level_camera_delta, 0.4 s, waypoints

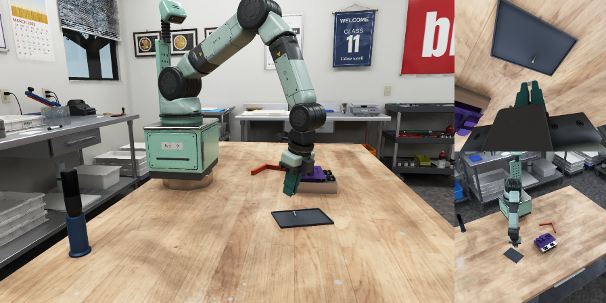R 177 305 832, -15 97 18, -76 1 -65, 8. Camera 372, 0 22 98, 100 2 0

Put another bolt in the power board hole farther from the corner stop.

R517485539487439482492
